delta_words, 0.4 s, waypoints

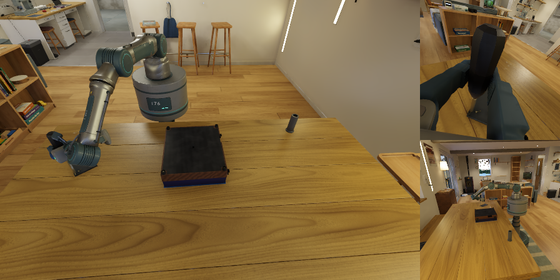R -600 561 583, -76 35 55, 60 7 80, 31. Base. Camera 1467, 1 67 75, 100 -2 0

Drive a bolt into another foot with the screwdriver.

R right 1 up 7 away 3 cw 1 close 31 B500501500
